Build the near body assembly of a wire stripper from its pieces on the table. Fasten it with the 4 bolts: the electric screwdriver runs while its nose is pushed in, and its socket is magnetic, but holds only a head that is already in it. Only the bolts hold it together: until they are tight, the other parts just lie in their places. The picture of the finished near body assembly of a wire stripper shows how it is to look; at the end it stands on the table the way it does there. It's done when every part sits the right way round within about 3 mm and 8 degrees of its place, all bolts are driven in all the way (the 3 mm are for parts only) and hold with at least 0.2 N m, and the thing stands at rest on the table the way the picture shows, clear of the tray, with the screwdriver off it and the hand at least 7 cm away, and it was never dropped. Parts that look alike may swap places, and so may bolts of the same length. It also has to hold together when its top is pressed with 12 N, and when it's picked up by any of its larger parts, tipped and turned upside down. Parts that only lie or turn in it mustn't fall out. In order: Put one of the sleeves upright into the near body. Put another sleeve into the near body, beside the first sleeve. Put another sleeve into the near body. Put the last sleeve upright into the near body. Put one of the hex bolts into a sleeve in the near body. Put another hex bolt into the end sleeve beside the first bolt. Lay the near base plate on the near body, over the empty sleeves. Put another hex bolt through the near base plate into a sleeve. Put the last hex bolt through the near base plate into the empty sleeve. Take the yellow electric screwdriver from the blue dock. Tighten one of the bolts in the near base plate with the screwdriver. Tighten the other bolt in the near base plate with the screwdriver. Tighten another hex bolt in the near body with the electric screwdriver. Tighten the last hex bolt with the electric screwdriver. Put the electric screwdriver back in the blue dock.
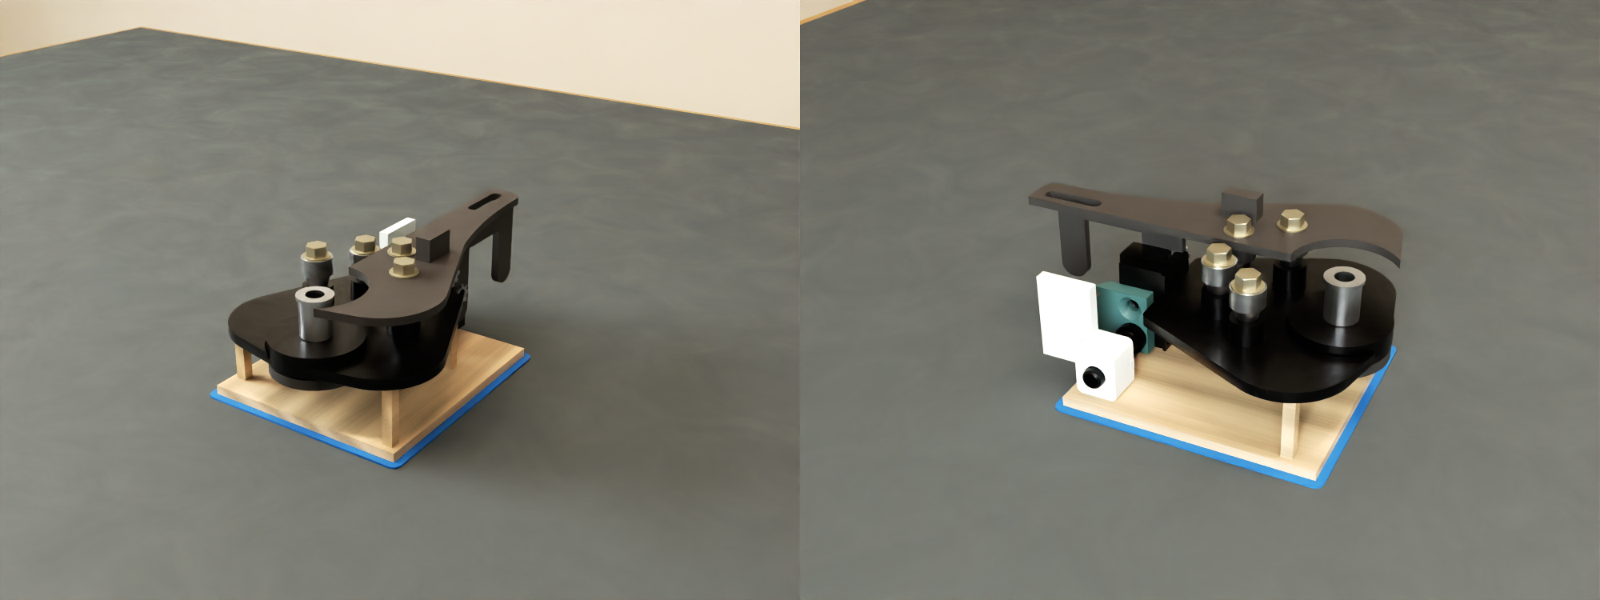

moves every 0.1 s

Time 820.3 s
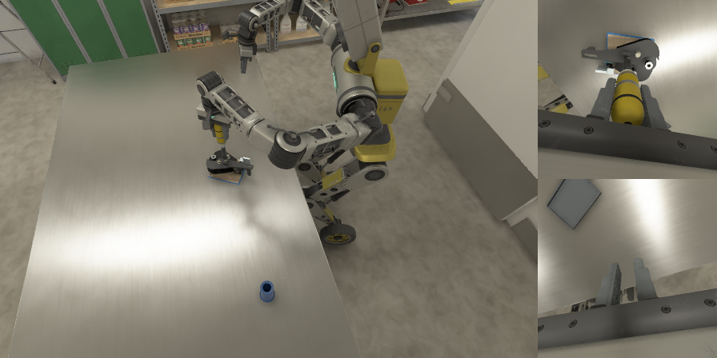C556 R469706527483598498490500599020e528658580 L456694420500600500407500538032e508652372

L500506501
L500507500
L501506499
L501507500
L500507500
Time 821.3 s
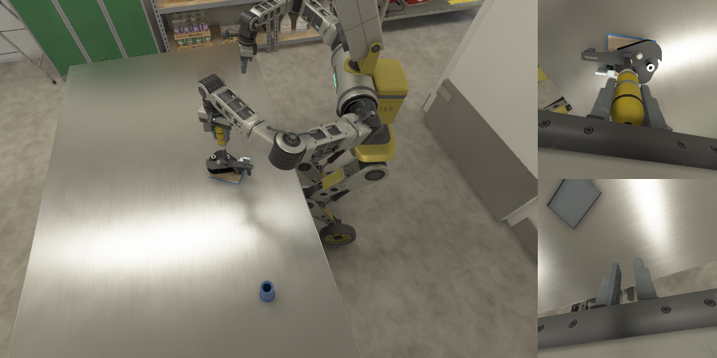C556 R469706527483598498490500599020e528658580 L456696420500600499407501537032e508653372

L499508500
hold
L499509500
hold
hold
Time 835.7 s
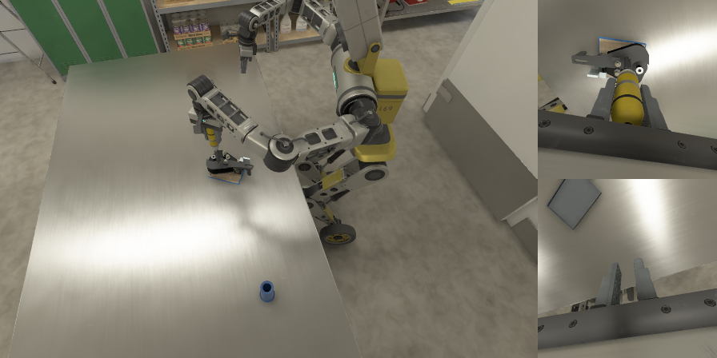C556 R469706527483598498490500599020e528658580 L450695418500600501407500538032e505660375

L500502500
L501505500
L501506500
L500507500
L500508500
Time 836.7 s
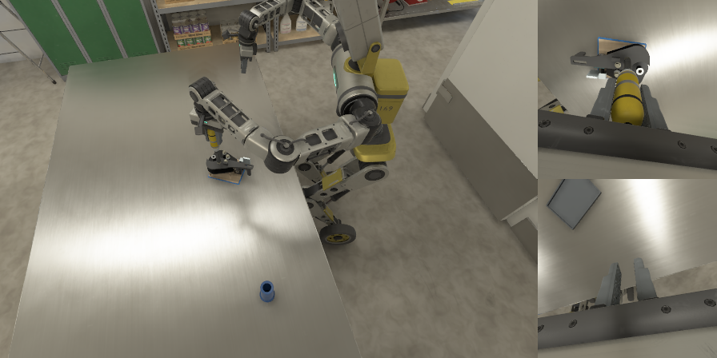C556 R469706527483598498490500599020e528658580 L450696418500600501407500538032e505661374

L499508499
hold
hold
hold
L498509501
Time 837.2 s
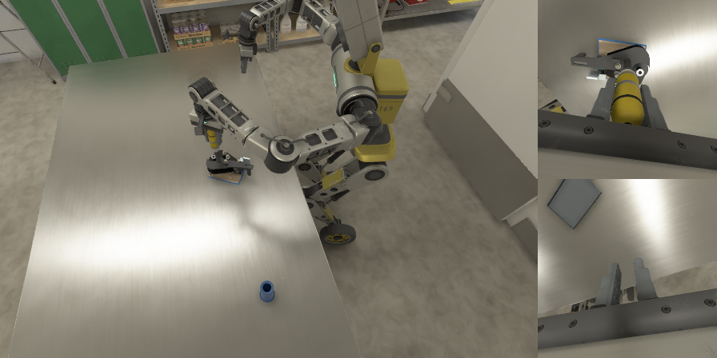C556 R469706527483598498490500599020e528658580 L450697418500600501407499538032e505661375

hold
hold
hold
L499509500
hold
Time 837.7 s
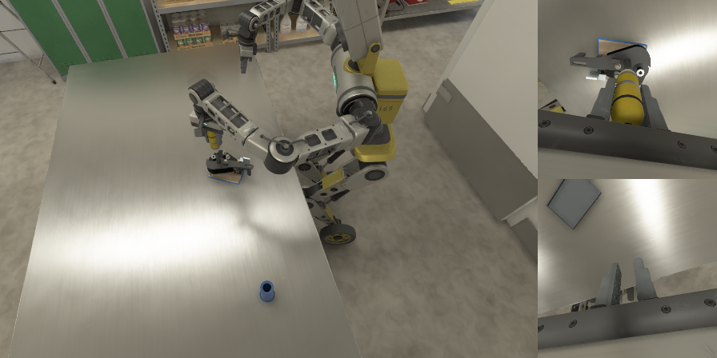C556 R469706527483598498490500599020e528658580 L450698417500600501407500538032e505662374

L499505500
L499507500
L499508500
hold
L499507500
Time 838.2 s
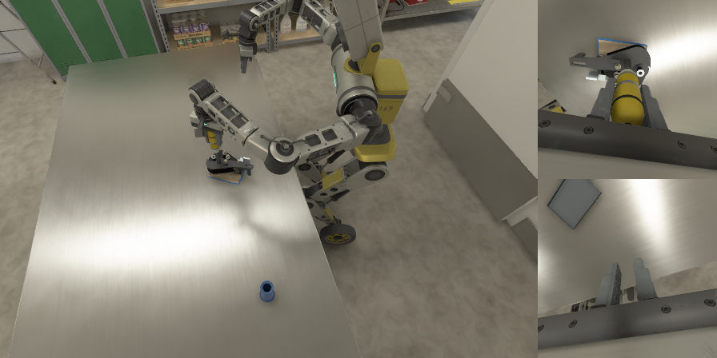C556 R469706527483598498490500599020e528658580 L450698417500600501407500538032e505662374

L499508500
hold
L499508500
L499509500
hold
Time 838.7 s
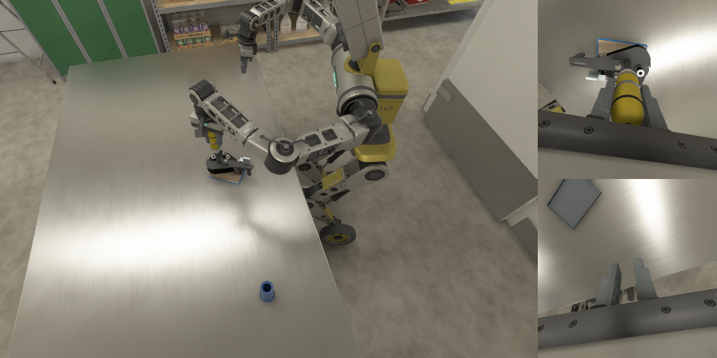C556 R470706527483598498490500599020e528658580 L450699417500600501407500538032e505662374

hold
hold
hold
hold
L499509500
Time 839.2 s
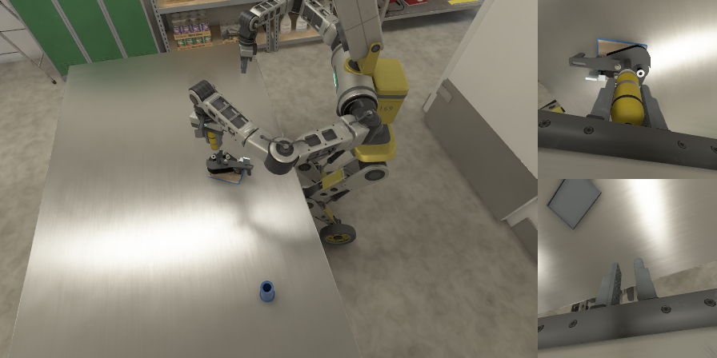C556 R469706527483598498490500599020e528658580 L450699417500600501407500538032e505662374

hold
hold
hold
hold
hold
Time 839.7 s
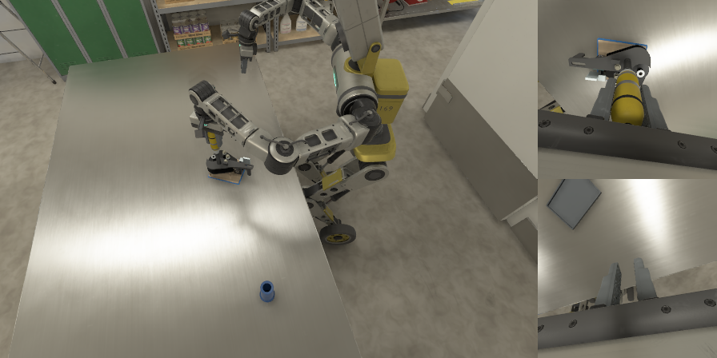C556 R469706527483598498490500599020e528658580 L450699418500600501407500538032e505663374

hold
hold
Le498517501
hold
L499507499
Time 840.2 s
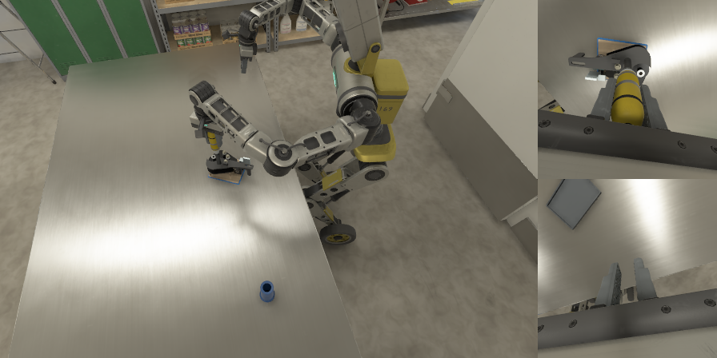C556 R469706527483598498490500599020e528658580 L450699418500600501407500537032e504666375

hold
hold
hold
hold
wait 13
L499508499
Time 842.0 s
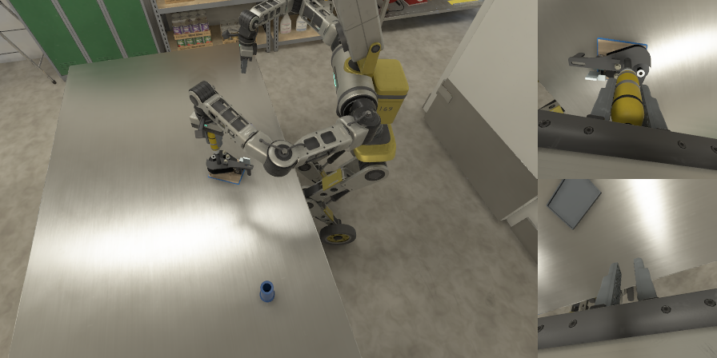C556 R469706527483598498490500599020e528658580 L450699418500600502407500538032e504666375

hold
L499509499
hold
hold
L499510499
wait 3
L499509499
hold
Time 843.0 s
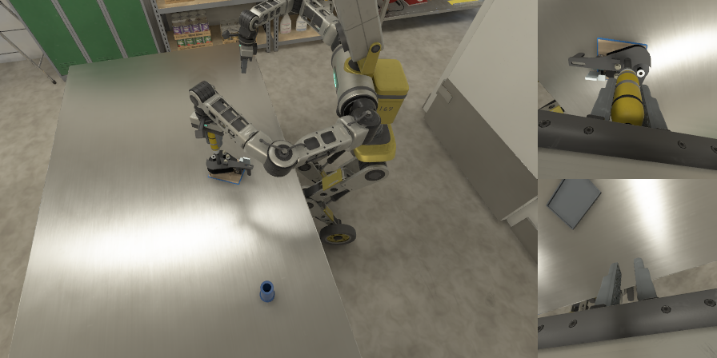C556 R470706527483598498490500599020e528658580 L450699418500600502407500538032e504666375

hold
hold
L499510499
hold
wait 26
L499509499
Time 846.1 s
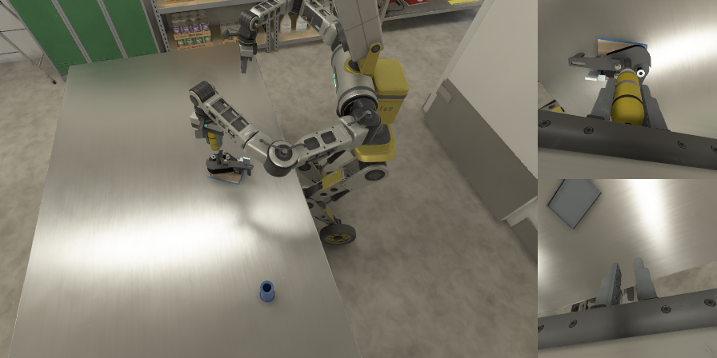C556 R470706527483598498490500599020e528658580 L450699418500600502407499538032e504666375

hold
hold
L499510499
hold
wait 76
L499507500
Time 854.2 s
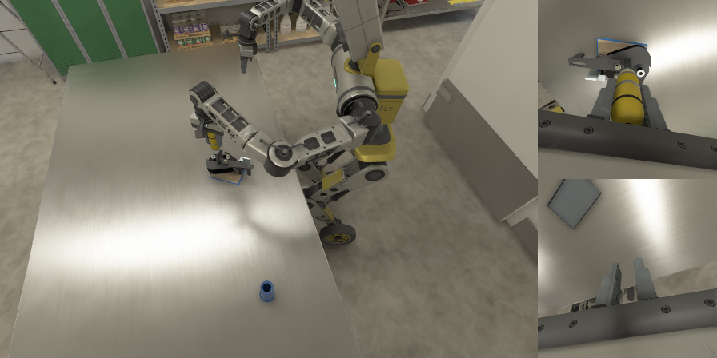C556 R470706527483598498490500599020e528658580 L450699417500600502407499538032e504666375

L499504500
L499500499
L499498499e501495499
L499499499
hold
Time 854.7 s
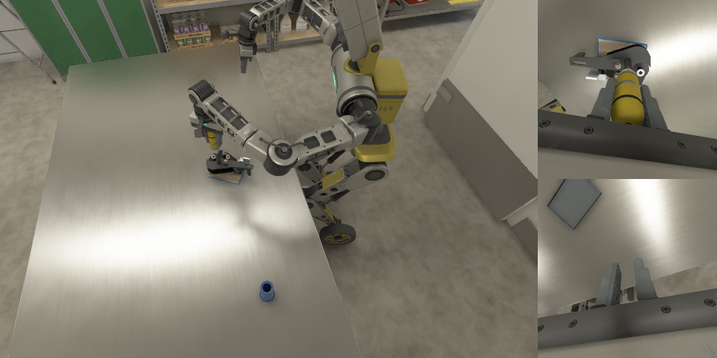C556 R469706527483598498490500599020e528658580 L450698418501600502407500538032e504665375

hold
L500500500
hold
hold
hold
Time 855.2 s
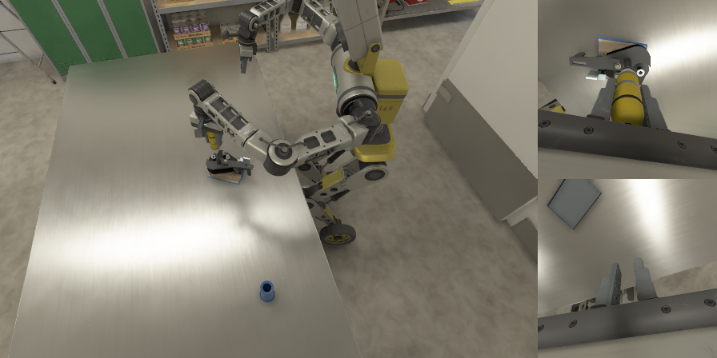C556 R469706527483598498490500599020e528658580 L450698418501600502407500538032e504665375

hold
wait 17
L499502499
L499505499
L499508500
L500508500
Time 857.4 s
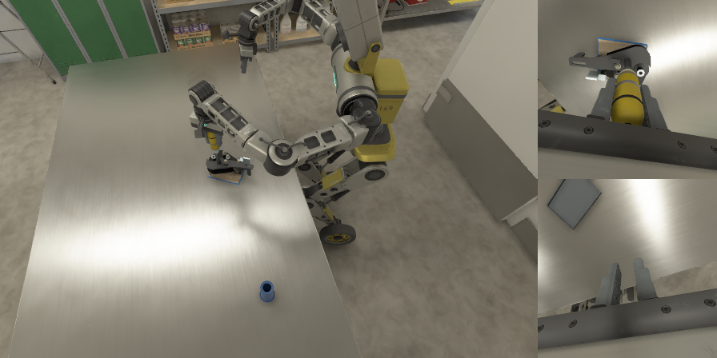C556 R469706527483598498490500599020e528658580 L450699418501600502407500537032e504665375

L500507500
L499507499
L499508499
hold
L499509500
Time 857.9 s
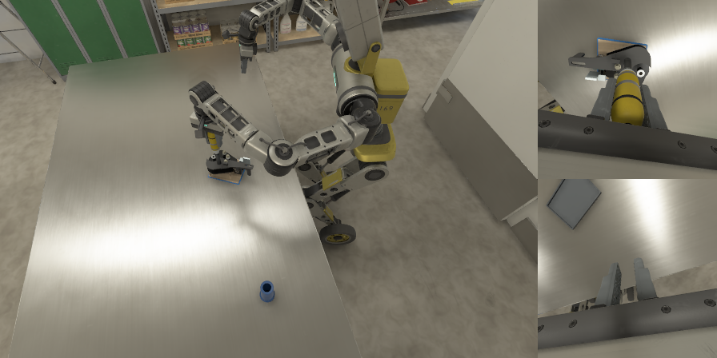C556 R470706527483598498490500599020e528658580 L450699418500600502407500538032e504665375

hold
hold
L499509499
hold
hold
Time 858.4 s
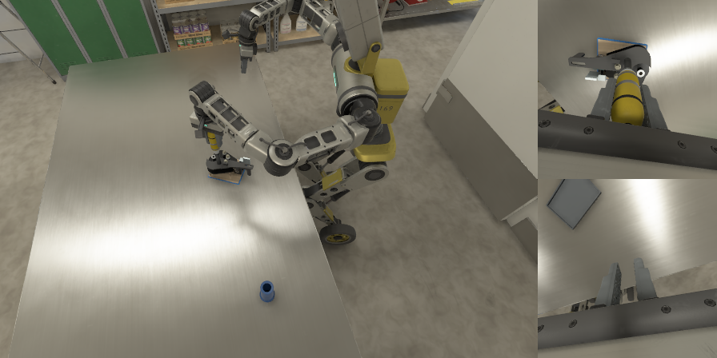C556 R470706527483598498490500599020e528658580 L450699418500600502407500538032e504665375

hold
hold
hold
L499510499
hold
hold
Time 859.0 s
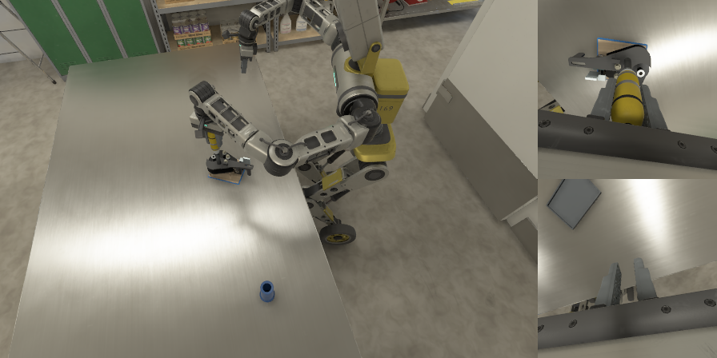C556 R470706527483598498490500599020e528658580 L450699418500600502407500538032e504665375

hold
hold
hold
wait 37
L499508499
L499506499
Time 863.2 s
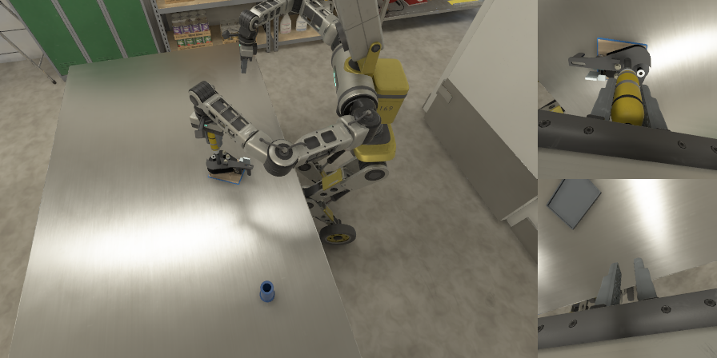C556 R469706527483598498490500599020e528658580 L450699418500600502407500538032e504665375

L499500500
L499491500
L501485500
L506479501
L511483504
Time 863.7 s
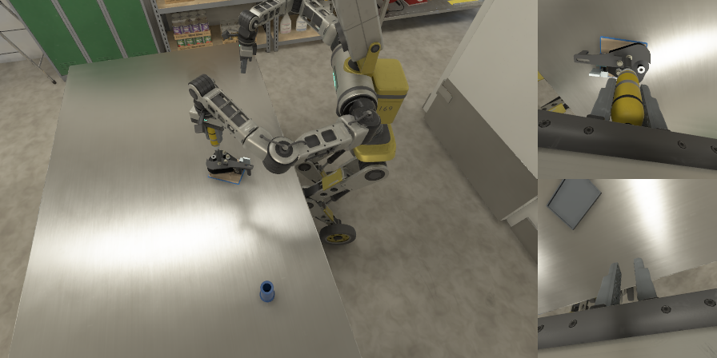C556 R469706527483598498490500599020e528658580 L451693418500600501407500538032e504663375

L514496505
L512506504
L507508502
L502506501
hold
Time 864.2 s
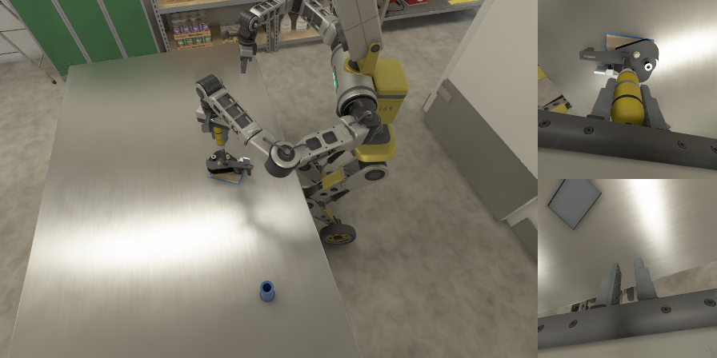C556 R469706527483598498490500599020e528658580 L455695419500600501407500538032e506664373

hold
hold
hold
Le499505501
hold
hold
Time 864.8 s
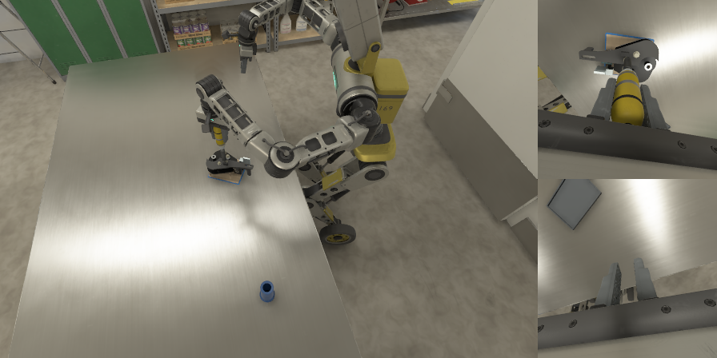C556 R469706527483598498490500599020e528658580 L455695419500600502407500538032e505665373

hold
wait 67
L502502501
L503505502
L502507502
L500506501
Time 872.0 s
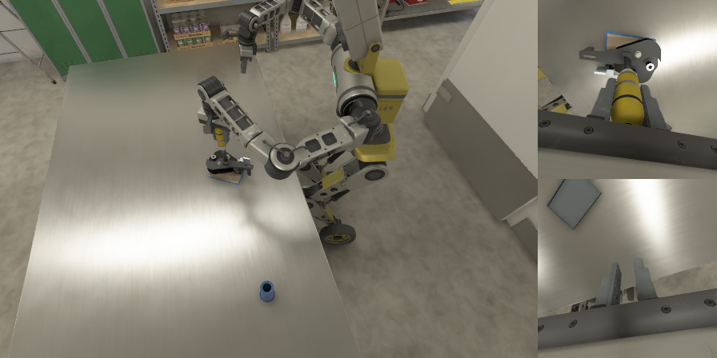C556 R469706527483598498490500599020e528658580 L456697420500600501407500537032e505666372

L500507500
L500508500
hold
L500506500
L499505500
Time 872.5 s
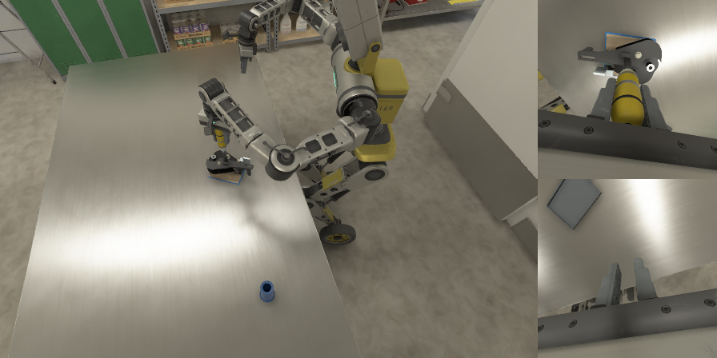C556 R469706527483598498490500599020e528658580 L456699420500600502407499537031e506667372

L500506500
L500507500
L500507500
hold
L500507500
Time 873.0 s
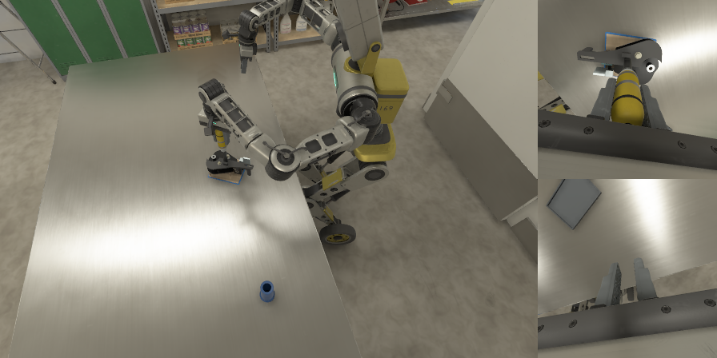C556 R469706527483598498490500599020e528658580 L456699420500600501407499537031e506667372

hold
L500508500500500499500
hold
hold
hold
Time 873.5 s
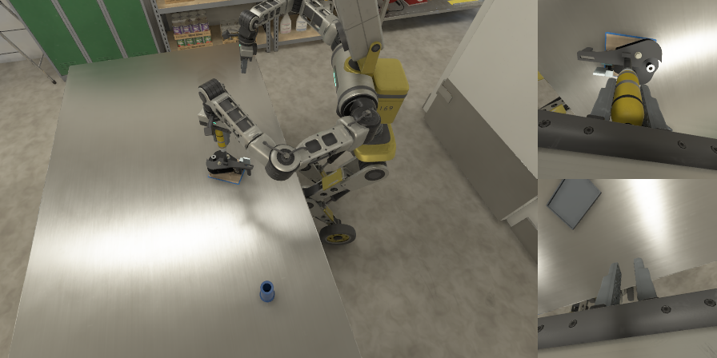C556 R469706527483598498490500599020e528658580 L456699420500600501407499537031e506667372

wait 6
L500509500
hold
L500508500
hold
hold
hold
hold
L500509500
hold
hold
L500508500
hold
hold
hold
L500509500
hold
hold
hold
hold
Le499512501
hold
hold
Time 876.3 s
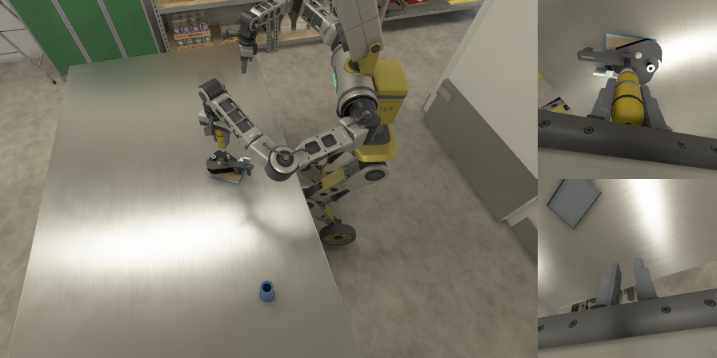C556 R470706527483598498490500599020e528658580 L456699420500600501407499537031e505669373

hold
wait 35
L500507500
L500503500
L500496500
L500487500
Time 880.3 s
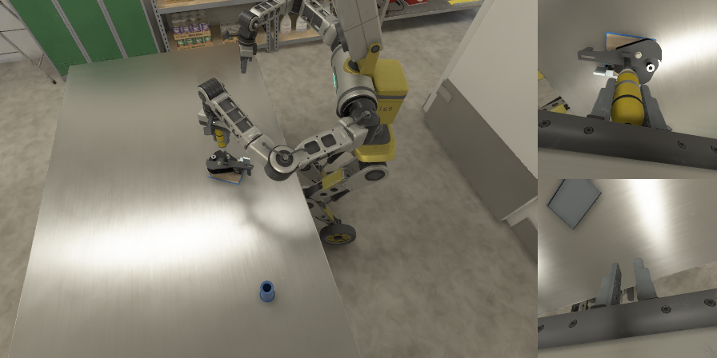C556 R469706527483598498490500599020e528658580 L456699420500600501407500537031e505669373

L502486505
L504488513501500500500
L504497515501500499500
L502502510
L501503504
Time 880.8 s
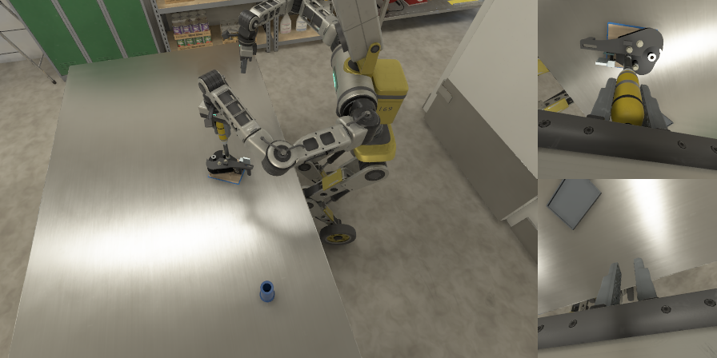C556 R469706527483598498490500599020e528658580 L457695425502600502407501537031e503667376

hold
hold
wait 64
L500501500
L500503501
L499506500
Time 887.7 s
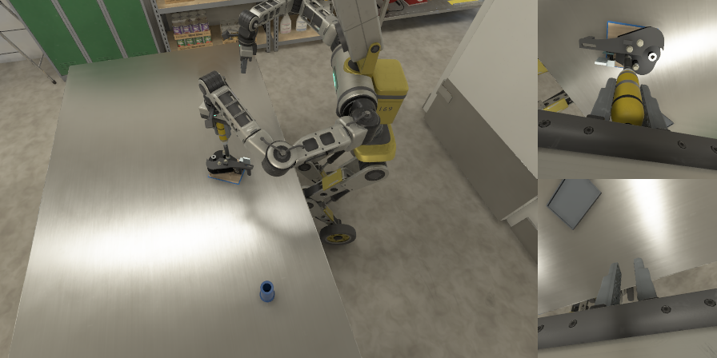C556 R469706527483598498490500599020e528658580 L457696425502600502407501537031e503668376

L499506500
L500508500
L500507500
L500507500
hold
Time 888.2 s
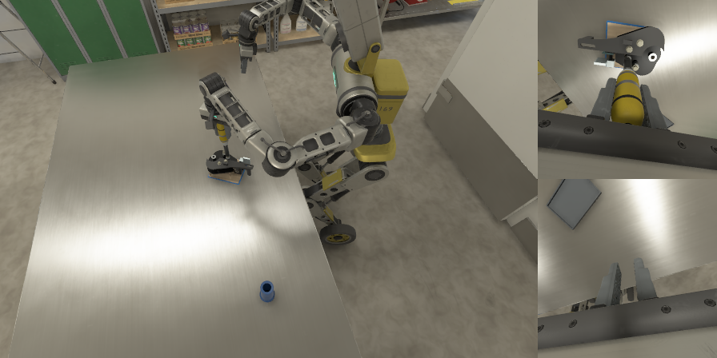C556 R469706527483598498490500599020e528658580 L457697425502600502407500537031e503668376

L499507500
L500506500
L500506500
L500506500
L500507500
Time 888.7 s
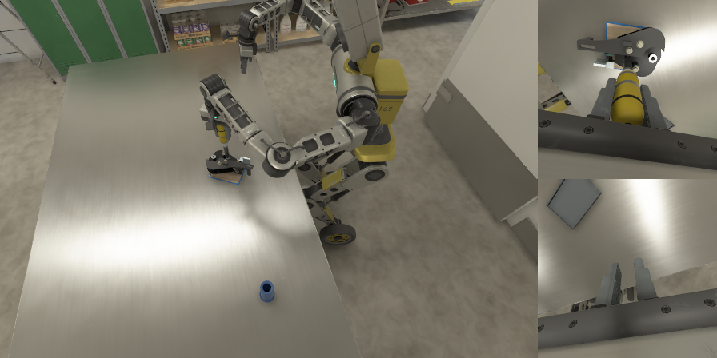C556 R469706527483598498490500599020e528658580 L457699425501600502407501537031e504669376

L500507500
L499507500
L499508500
hold
L500508500
